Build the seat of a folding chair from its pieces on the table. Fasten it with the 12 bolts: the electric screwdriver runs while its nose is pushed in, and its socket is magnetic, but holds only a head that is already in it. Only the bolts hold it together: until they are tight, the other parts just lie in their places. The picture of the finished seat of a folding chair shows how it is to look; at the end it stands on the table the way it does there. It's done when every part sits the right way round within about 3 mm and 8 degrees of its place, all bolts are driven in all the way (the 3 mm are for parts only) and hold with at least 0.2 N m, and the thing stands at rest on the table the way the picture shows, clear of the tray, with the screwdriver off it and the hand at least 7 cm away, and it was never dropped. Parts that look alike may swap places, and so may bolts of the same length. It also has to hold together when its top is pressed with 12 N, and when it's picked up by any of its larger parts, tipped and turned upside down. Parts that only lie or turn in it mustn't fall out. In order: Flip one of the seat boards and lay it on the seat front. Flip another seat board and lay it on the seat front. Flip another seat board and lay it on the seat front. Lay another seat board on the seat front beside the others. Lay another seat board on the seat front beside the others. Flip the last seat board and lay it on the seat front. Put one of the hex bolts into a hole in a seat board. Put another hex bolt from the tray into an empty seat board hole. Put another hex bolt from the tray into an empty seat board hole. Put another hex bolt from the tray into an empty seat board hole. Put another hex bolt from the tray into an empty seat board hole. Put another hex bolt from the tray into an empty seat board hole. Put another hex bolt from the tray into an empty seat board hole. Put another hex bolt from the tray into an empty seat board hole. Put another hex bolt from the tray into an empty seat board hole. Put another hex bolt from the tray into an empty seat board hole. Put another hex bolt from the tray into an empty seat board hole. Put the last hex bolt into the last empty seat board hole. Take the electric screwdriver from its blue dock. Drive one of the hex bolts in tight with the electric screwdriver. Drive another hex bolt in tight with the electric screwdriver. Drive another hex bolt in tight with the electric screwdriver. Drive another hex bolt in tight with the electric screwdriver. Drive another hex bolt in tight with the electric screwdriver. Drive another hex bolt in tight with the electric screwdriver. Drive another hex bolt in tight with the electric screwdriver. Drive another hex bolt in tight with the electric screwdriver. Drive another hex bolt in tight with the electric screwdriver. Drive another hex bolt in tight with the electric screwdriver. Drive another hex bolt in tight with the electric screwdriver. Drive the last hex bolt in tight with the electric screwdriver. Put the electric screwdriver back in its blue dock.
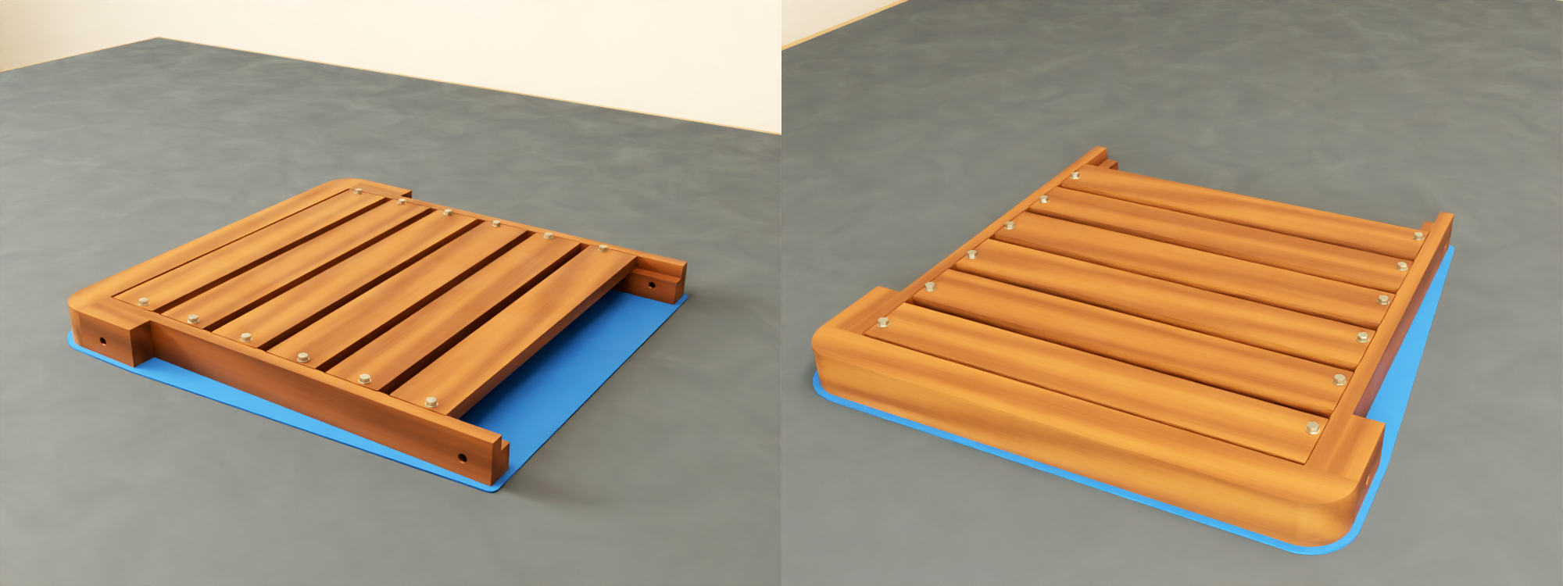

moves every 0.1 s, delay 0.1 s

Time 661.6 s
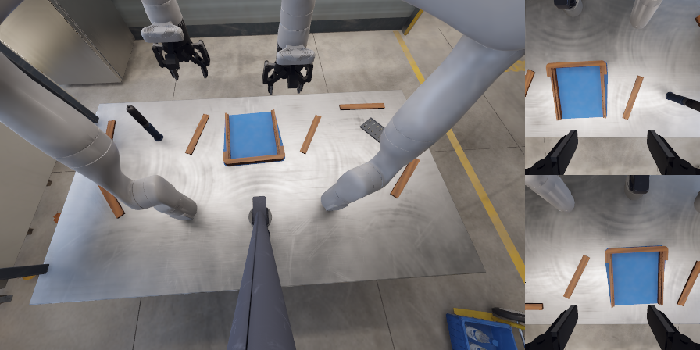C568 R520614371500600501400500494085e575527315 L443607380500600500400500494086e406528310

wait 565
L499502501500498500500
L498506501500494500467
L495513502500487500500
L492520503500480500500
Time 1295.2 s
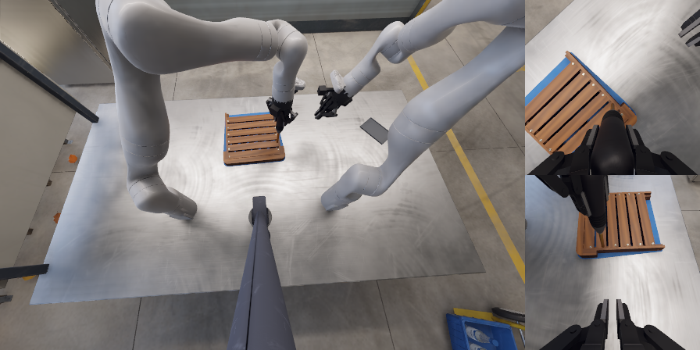C568 R562657383458591498494500600010e589531329 L519654373505600507580500440036e458542325

hold
hold
hold
L500506500
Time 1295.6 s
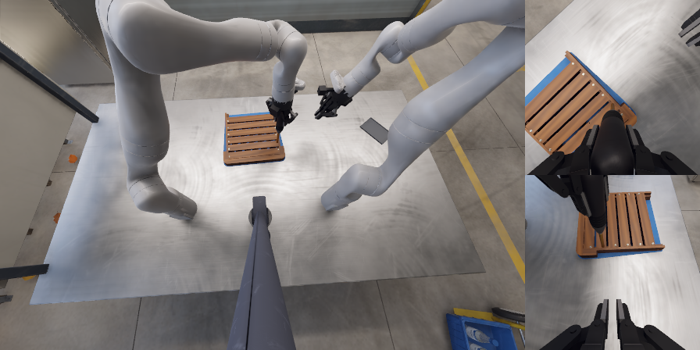C568 R562657383458591498494500600010e589531329 L519654373505600507580500440036e458542325

hold
hold
L500507499
hold
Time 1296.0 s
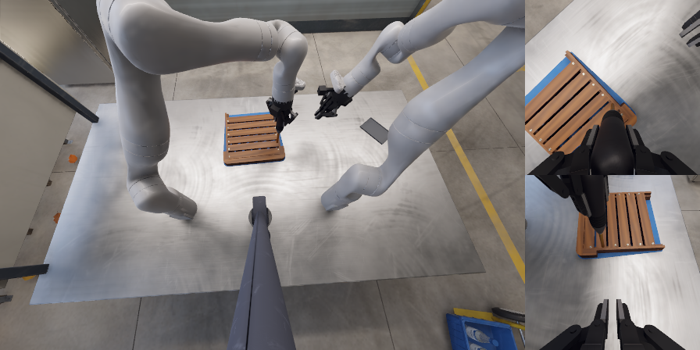C568 R562657383458591498494500600010e589531329 L519654373504600507580501440036e459542325

hold
hold
L499507500
hold
hold
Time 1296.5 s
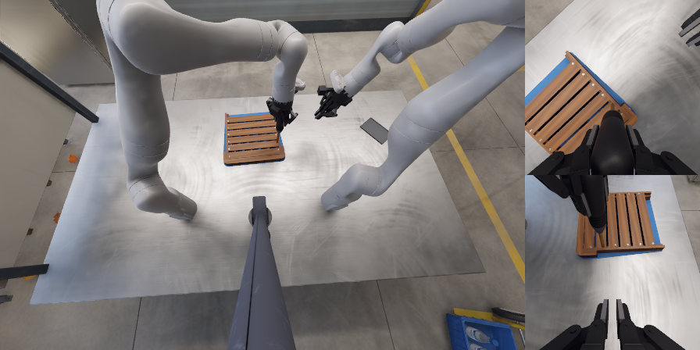C568 R562657383458591498494500600010e589531329 L519654373504600507580501440036e459542325

L499506500
L500503499
L500500499
L500494500
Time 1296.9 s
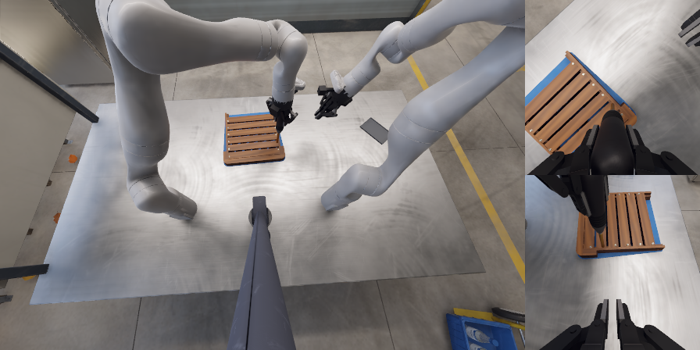C568 R562657383458591498494500600010e589531329 L519653373504600507580501440036e458542324

L500490503
L498488514
L498486525
L496495526
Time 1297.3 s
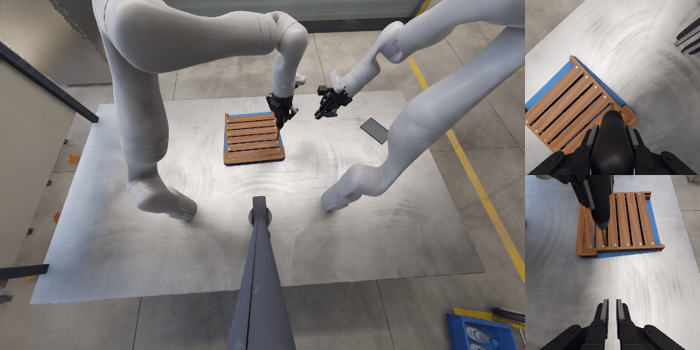C568 R562657383458591498494500600010e588531329 L519649378505600507580501439036e458543326

L498499520
L499499511
hold
hold
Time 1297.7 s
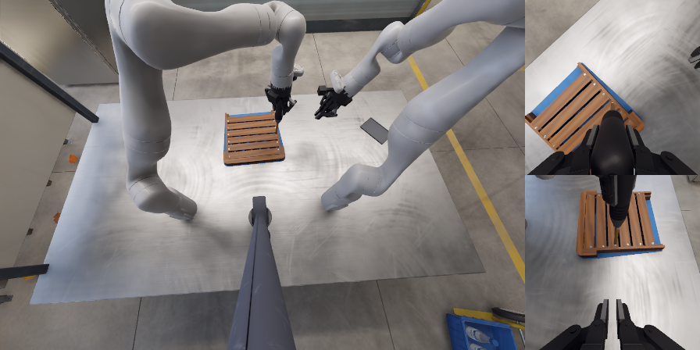C568 R562657383458591498494500600010e588531329 L518650384505600507580500439036e458544330

hold
hold
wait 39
L501500500
L501502500
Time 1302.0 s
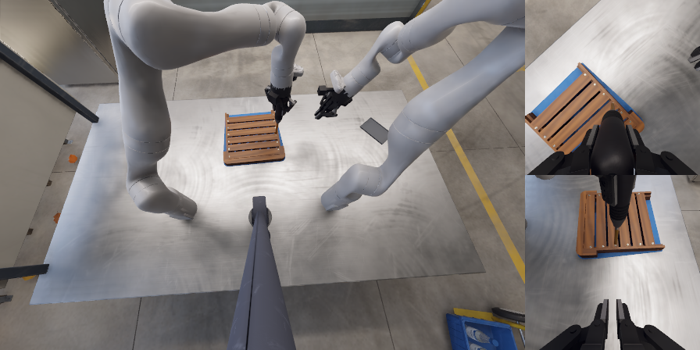C568 R562657383458591498494500600010e589531329 L518650384505600507580501439036e458544330

L500505499
L500506499
L500505500500500499500
L500506500
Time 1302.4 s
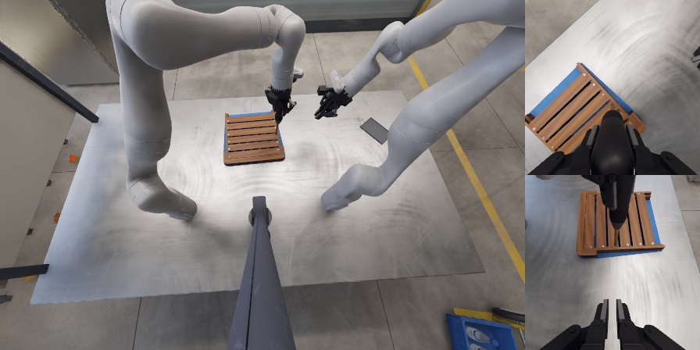C568 R562657383458591498494500600010e588531329 L518651384505600507580501439036e459544330

L500507500
L500507499
L500507499
L500506499
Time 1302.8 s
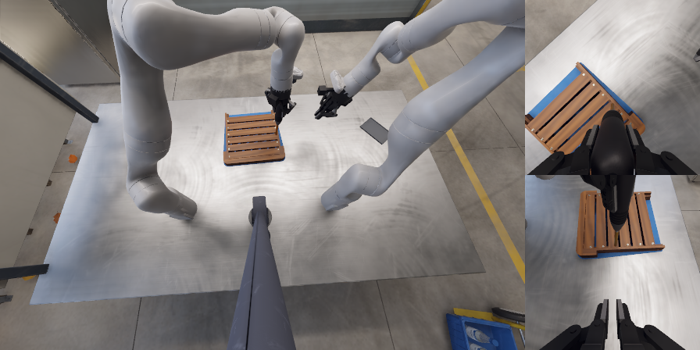C568 R562657383458591498494500600010e589531329 L518652384505600507580500440036e459545330

L500507499
L500508499
L499507500
hold
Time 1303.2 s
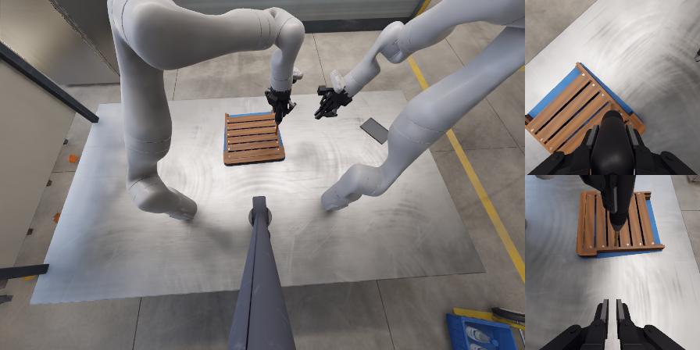C568 R562657383458591498494500600010e589531329 L518653384505600507580500439036e459545330

hold
L500507499
hold
hold
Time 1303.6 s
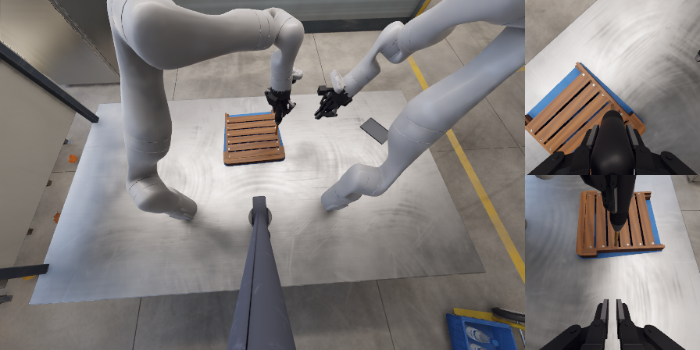C568 R562657383458591498494500600010e589531329 L518653384505600507580500440036e459545330

hold
L500507499
hold
hold
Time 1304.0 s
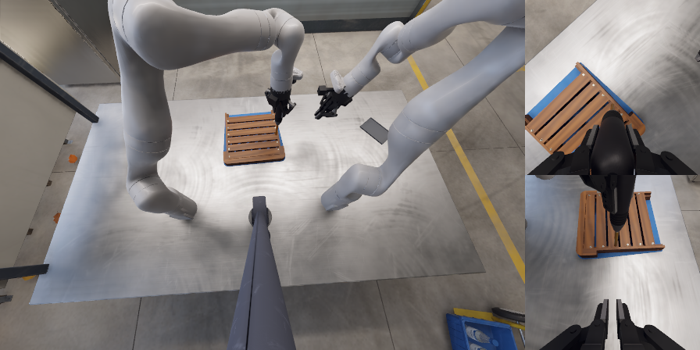C568 R562657383458591498494500600010e589531329 L518653384505600507580500440036e459545330

hold
hold
L499507499
hold
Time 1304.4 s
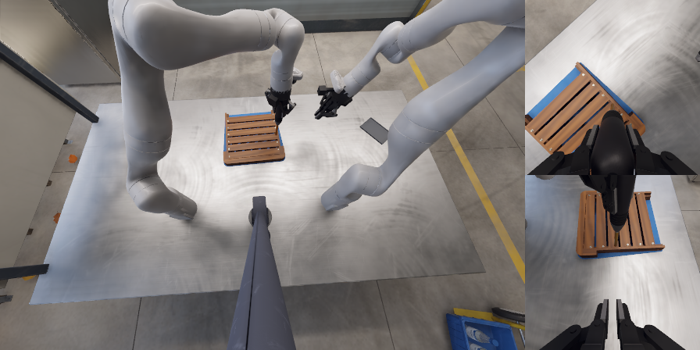C568 R562657383458591498494500600010e589531329 L518653384505600507580500440036e459545330

hold
L500506499500500500500
L500507499
hold
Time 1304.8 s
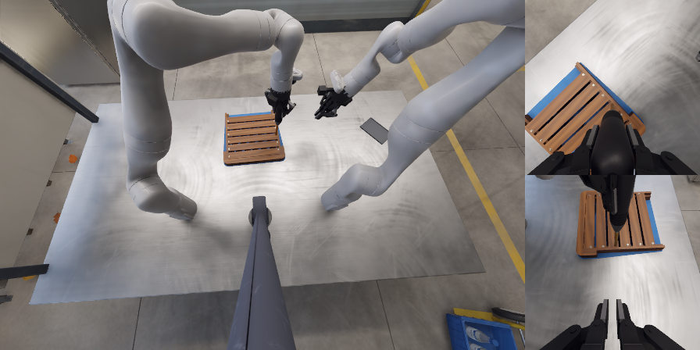C568 R562657383458591498494500600010e589531329 L518653384505600508580501440036e459545330

hold
hold
hold
hold
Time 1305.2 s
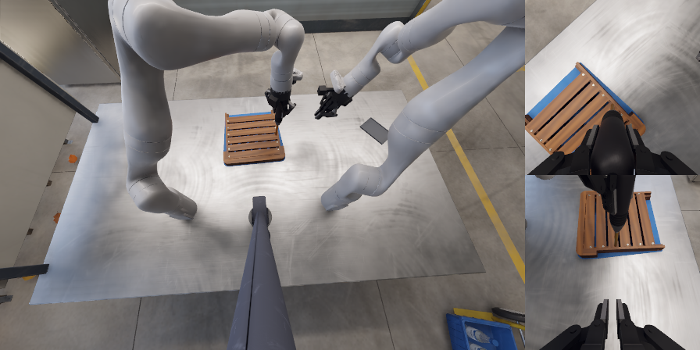C568 R562657383458591498494500600010e589531329 L518653384505600508580501440036e459545330

L500507499
hold
hold
hold
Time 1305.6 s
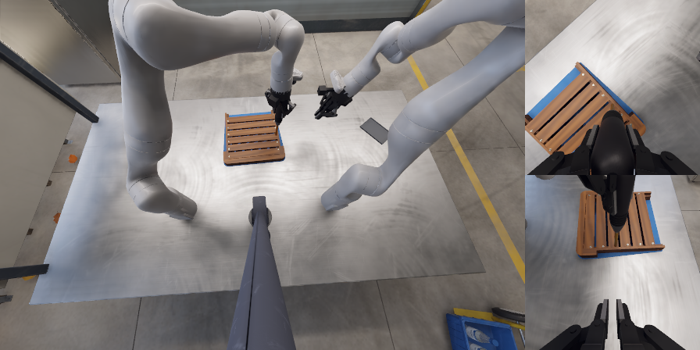C568 R562657383458591498494500600010e589531329 L518654384505600508580501440036e459545330

hold
hold
hold
L500507500
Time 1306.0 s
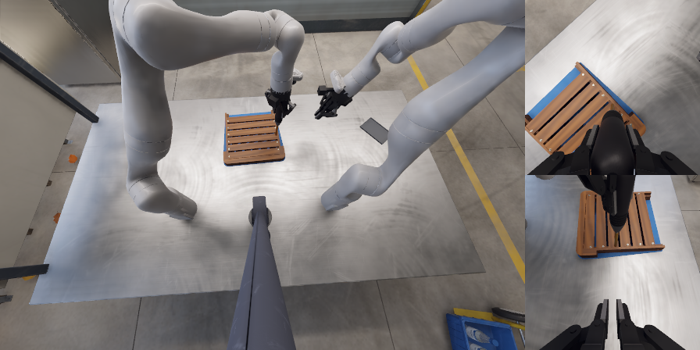C568 R562657383458591498494500600010e589531329 L518654384505600508580501440036e459545330

hold
L500507499
hold
hold
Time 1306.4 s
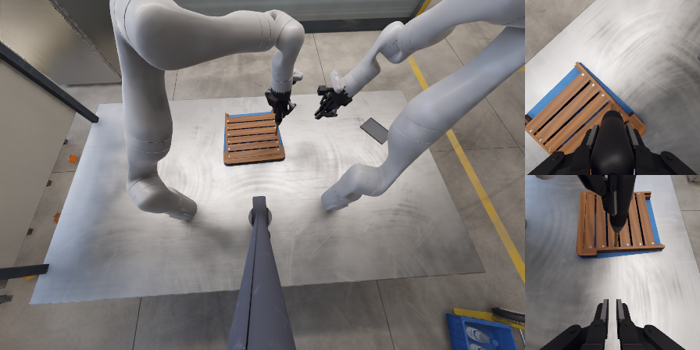C568 R562657383458591498494500600010e589531329 L518654384505600508580501440036e459545330

hold
hold
L500507499
hold
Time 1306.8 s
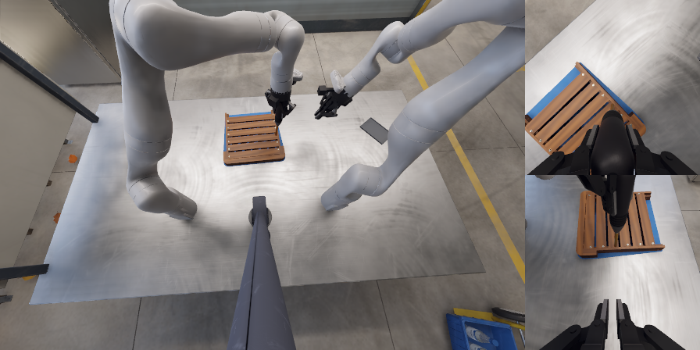C568 R562657383458591498494500600010e589531329 L518654384505600508580501440036e459545330

hold
L499507499
hold
hold
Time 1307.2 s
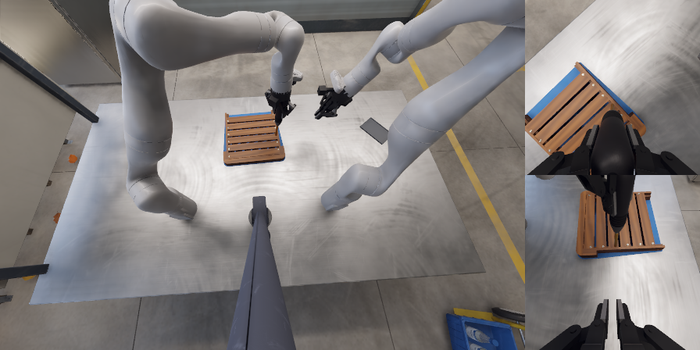C568 R562657383458591498494500600010e589531329 L518654384505600508580501440036e459545330

hold
hold
hold
hold
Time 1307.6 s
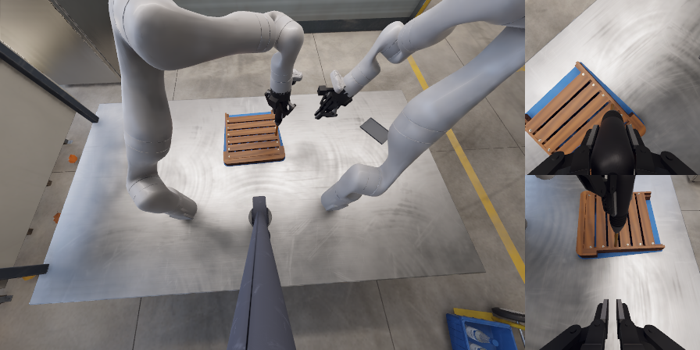C568 R562657383458591498494500600010e589531329 L518654384505600508580501440036e459545330

hold
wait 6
L500504500
L499501499
L499496500
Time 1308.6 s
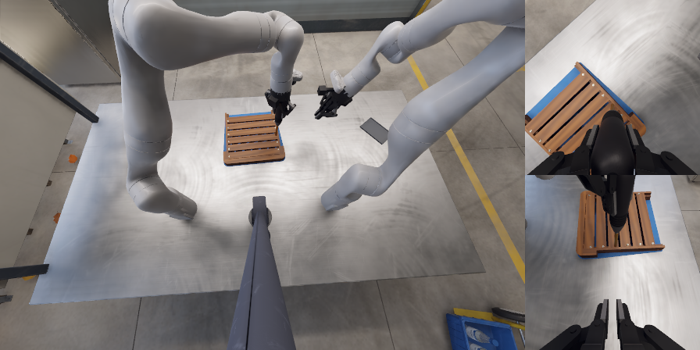C568 R562657383458591498494500600010e589531329 L518654384505600508580501440036e459545330

L499491501
L499489510
L497486521
L496492526
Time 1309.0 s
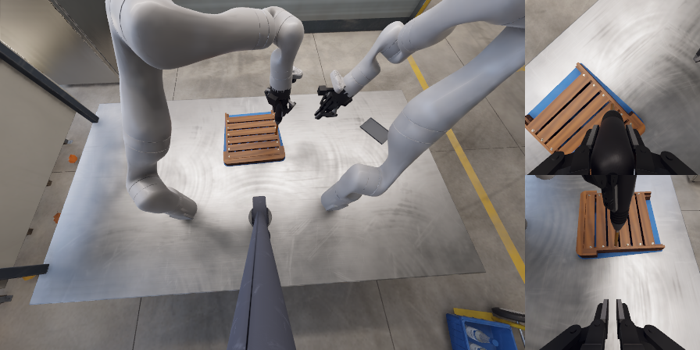C568 R562657383458591498494500600010e588531329 L518650386506600508579500439036e458545332

L496498523
L500499513
L500499506
hold
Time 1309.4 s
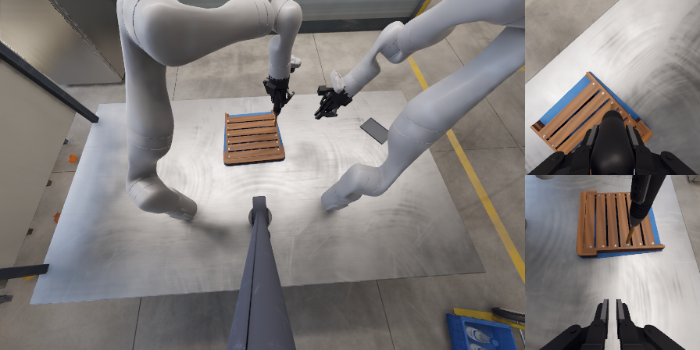C568 R562657383458591498494500600010e588531329 L517649394505600507580500439036e459548336

hold
hold
hold
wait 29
L500501499e503499497
